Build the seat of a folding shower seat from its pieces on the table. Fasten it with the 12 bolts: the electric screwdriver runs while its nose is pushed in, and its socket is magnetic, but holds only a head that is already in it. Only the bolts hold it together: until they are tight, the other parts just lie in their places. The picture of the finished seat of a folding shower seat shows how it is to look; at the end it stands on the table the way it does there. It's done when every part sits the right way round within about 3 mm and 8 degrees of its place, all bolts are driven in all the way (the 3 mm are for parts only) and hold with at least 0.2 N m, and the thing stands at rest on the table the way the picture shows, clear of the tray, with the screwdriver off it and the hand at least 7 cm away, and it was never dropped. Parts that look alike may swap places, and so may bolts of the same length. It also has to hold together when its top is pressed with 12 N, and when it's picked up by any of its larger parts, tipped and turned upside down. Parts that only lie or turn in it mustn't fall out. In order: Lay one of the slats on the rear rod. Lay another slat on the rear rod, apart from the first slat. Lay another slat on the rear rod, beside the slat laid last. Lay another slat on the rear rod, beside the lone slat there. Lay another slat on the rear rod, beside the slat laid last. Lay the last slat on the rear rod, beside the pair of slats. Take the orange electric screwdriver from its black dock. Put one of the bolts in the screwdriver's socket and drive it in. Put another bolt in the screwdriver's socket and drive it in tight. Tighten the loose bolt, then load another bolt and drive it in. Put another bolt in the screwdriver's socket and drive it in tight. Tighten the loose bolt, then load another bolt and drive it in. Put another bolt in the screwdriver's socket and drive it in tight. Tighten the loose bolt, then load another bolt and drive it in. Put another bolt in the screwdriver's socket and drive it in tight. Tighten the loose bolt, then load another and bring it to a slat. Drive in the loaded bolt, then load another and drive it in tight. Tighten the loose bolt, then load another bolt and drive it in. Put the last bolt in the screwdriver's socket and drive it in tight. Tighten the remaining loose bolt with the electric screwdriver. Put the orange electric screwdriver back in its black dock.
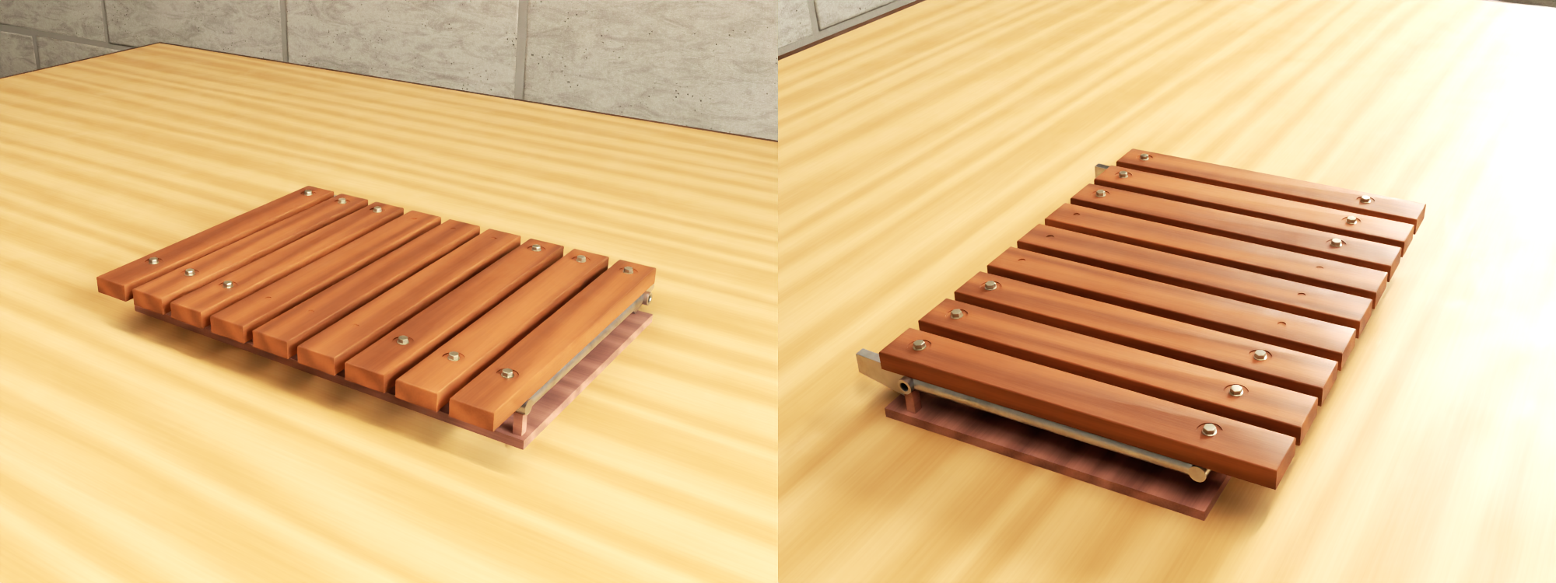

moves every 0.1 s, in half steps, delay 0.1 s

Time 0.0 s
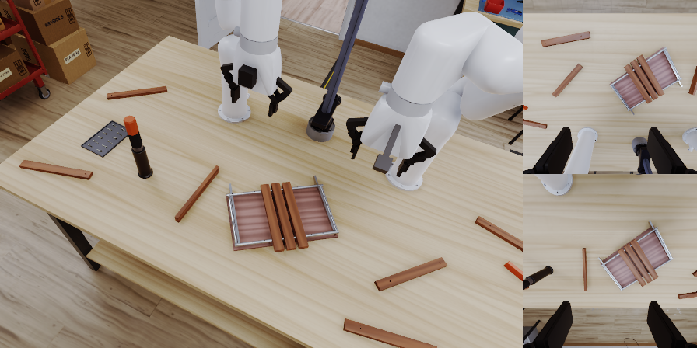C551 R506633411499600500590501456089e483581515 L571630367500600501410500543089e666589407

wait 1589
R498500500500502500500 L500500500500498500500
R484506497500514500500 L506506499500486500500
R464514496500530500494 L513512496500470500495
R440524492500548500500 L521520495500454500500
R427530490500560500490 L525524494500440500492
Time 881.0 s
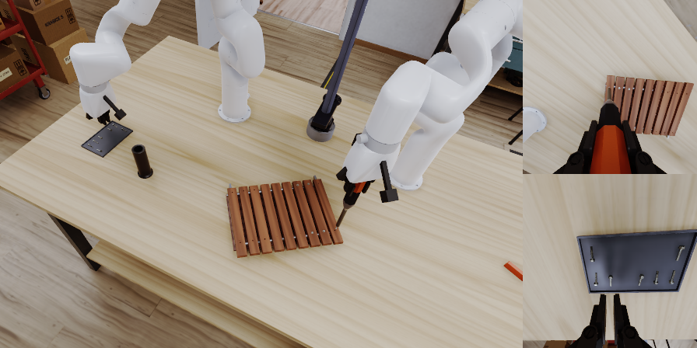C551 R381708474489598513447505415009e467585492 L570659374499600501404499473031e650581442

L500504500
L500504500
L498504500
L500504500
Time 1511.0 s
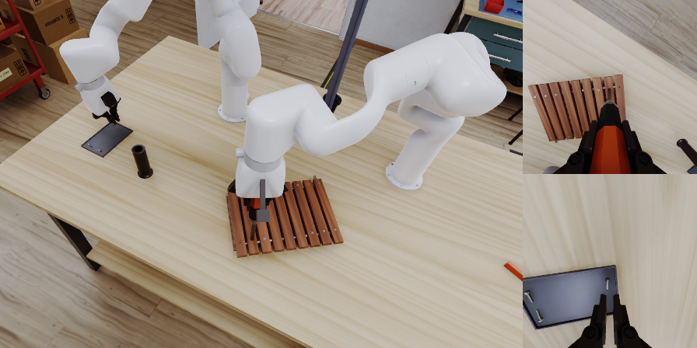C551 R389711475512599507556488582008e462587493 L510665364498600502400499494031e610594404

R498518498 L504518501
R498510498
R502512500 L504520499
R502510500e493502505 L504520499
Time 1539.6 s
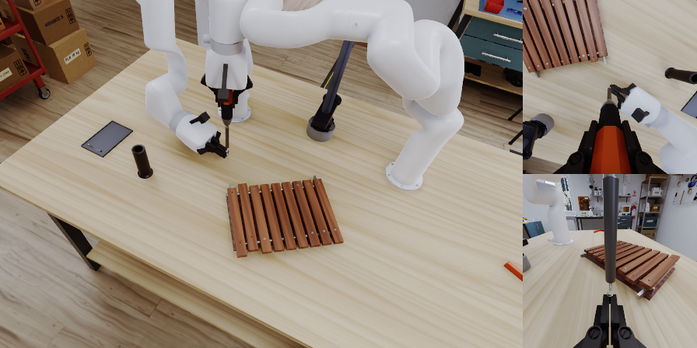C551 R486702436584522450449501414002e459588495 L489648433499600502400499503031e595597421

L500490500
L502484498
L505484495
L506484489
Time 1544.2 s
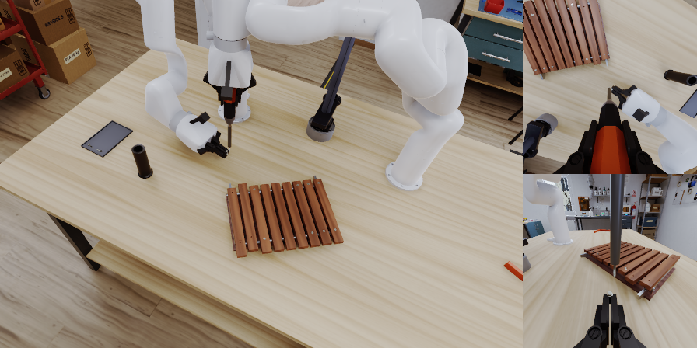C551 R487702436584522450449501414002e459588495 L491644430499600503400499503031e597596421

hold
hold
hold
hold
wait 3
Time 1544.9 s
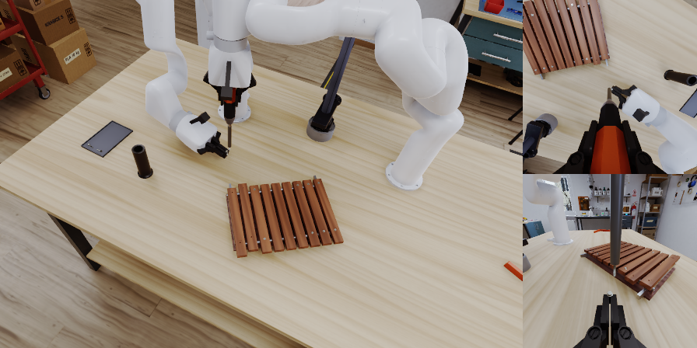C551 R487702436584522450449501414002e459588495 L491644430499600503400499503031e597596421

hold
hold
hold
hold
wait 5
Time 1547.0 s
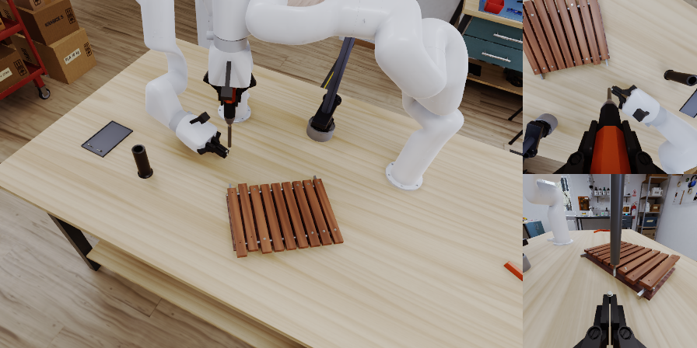C551 R487702436584522450449501414002e459588495 L491644430499600503400499503031e597596421

L506502477
L512504453
L519508424500496500500
L525508409
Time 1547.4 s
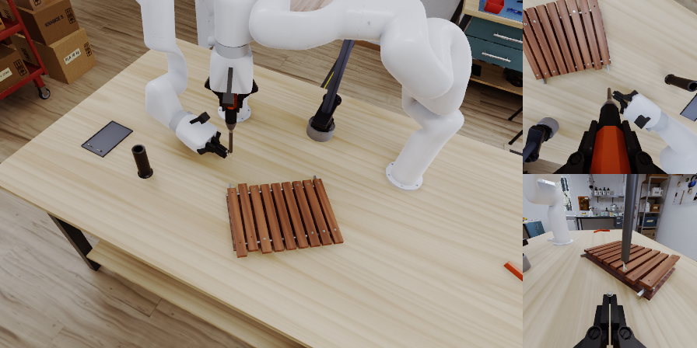C551 R487702436584522450449501414002e459588495 L494645422499600502400499502031e600594418

L529512397500496500500
L529512395500496500500
L527510395500496500500
L530508391
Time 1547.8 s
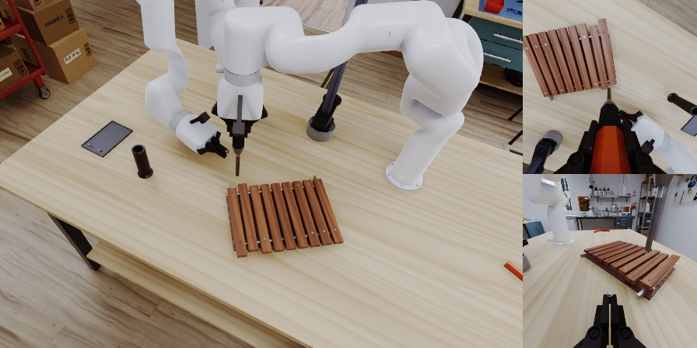C551 R487702436584522450448501414002e459588495 L500648400499600502400499500031e606592414

L528508391500496500500
L525510397500496498500
L525510397500496500500
L524512401500496500500
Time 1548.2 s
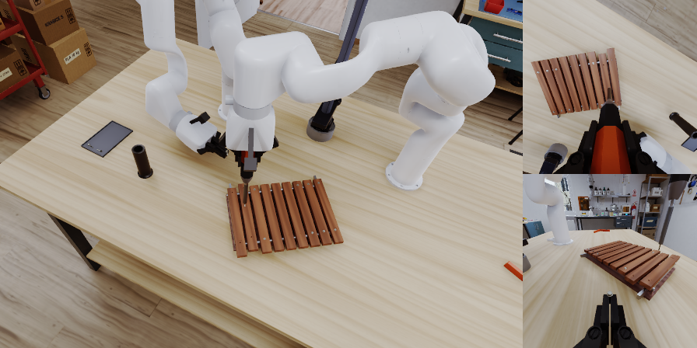C551 R487702436584522450449501414002e459588495 L506651378499600503400499497031e608592408

L521514422
L514518452500498500500
L508526477
L504530490
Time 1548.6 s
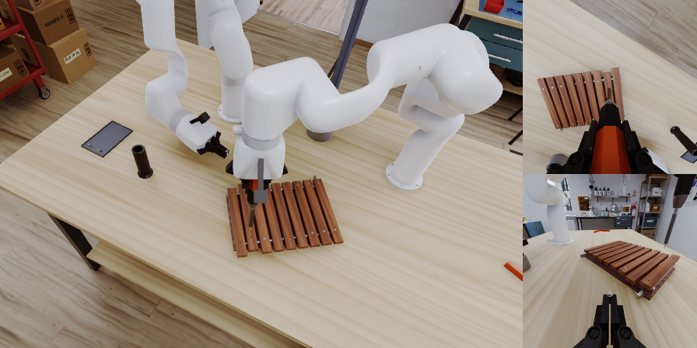C551 R487702436584522450449501414002e459588495 L509654367499600503400499496031e609593405

L502520498
hold
hold
hold
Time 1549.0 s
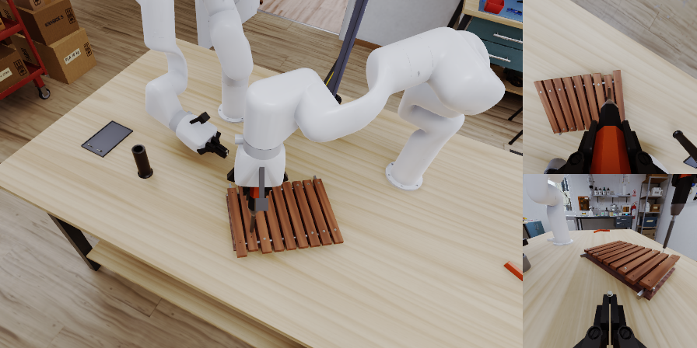C551 R487702436584522450449501414002e459588495 L510657366499600502400499495031e609593405

hold
hold
hold
hold
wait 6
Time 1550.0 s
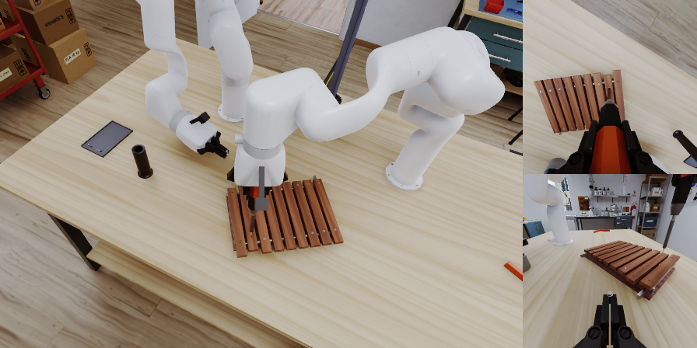C551 R487702436584522450449501414002e459588495 L510658366499600503400499495031e609593405

hold
hold
hold
hold
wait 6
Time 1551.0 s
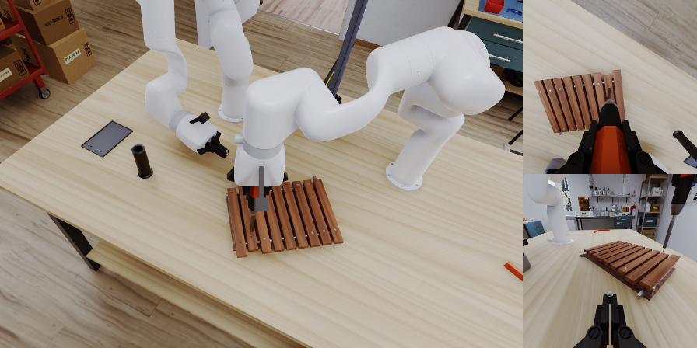C551 R487702436584522450449501414002e459588495 L510658366499600503400499495031e609593405

hold
hold
hold
hold
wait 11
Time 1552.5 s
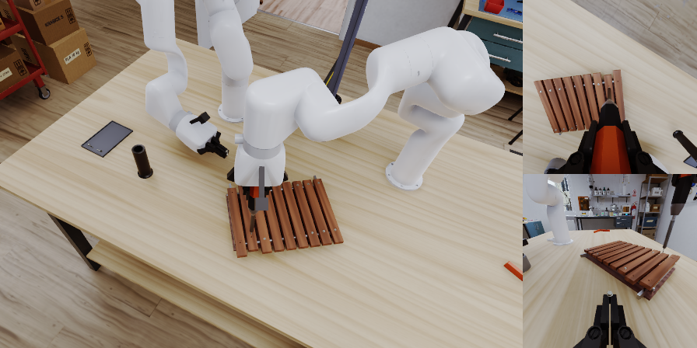C551 R487702436584522450449501414002e459588495 L510658366499600503400499495031e609593405

hold
hold
hold
hold
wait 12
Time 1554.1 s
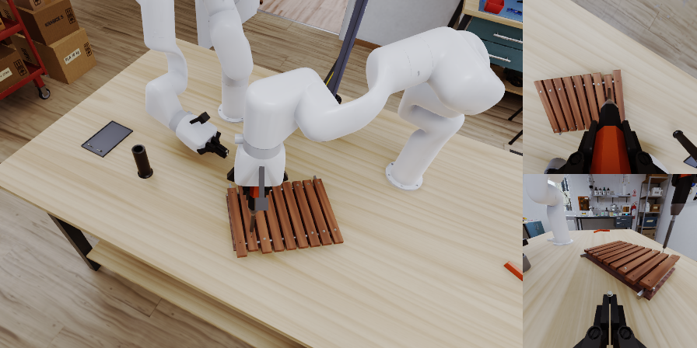C551 R487702436584522450449501414002e459588495 L510658366499600503400499495031e609593405

hold
hold
hold
hold
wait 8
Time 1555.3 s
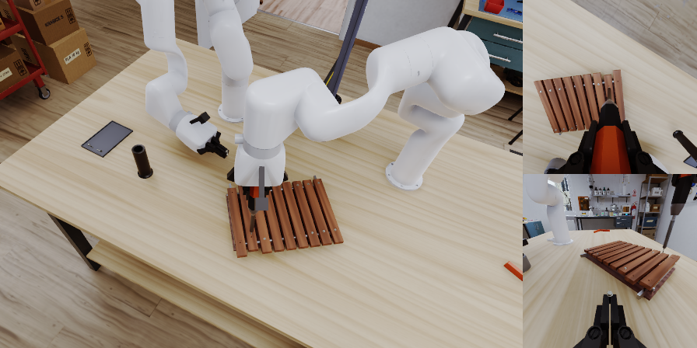C551 R487702436584522450449501414002e459588495 L510658366499600503400499495031e609593405

hold
hold
hold
hold
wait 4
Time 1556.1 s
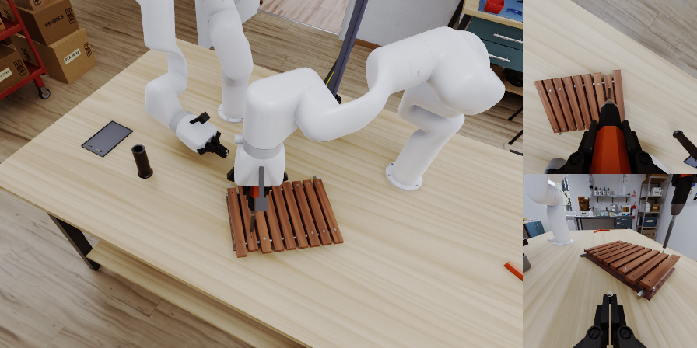C551 R487702436584522450449501414002e459588495 L510658366499600503400499495031e609593405

hold
hold
hold
hold
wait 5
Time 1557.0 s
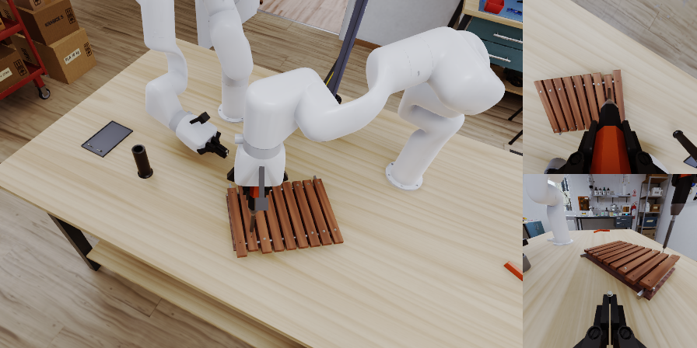C551 R487702436584522450449501414002e459588495 L510658366499600503400499495031e609593405

hold
hold
hold
hold
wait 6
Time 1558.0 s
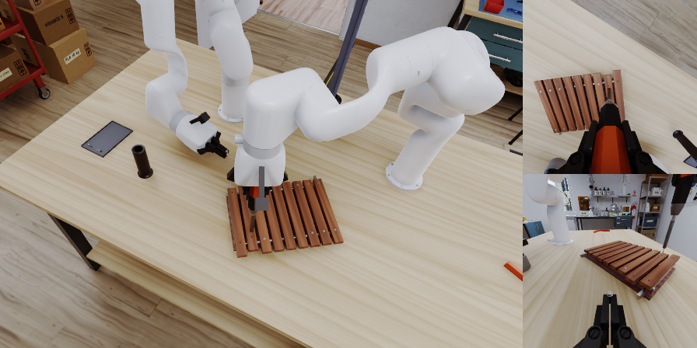C551 R487702436584522450449501414002e459588495 L510658366499600503400499495031e609593405

hold
hold
hold
hold
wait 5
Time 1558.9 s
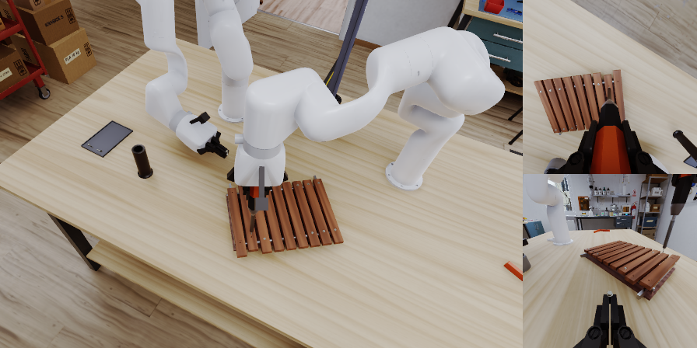C551 R487702436584522450449501414002e459588495 L510658366499600503400499495031e609593405

hold
hold
hold
hold
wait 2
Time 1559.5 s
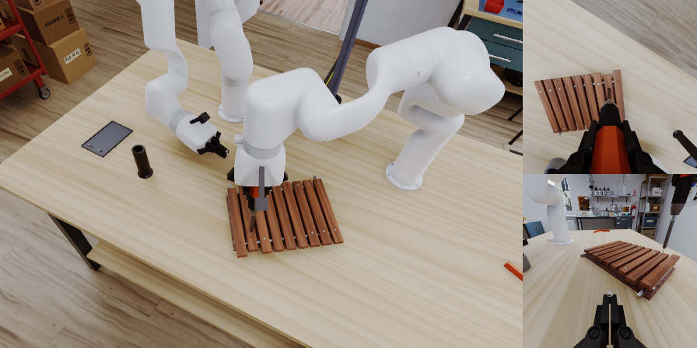C551 R487702436584522450449501414002e459588495 L510658366499600503400499495031e609593405

hold
hold
hold
hold
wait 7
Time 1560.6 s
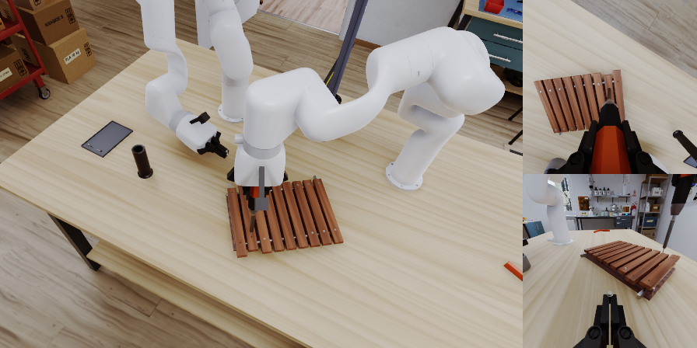C551 R487702436584522450449501414002e459588495 L510658366499600503400499495031e609593405

hold
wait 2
L500500500
L500502500
L500504500
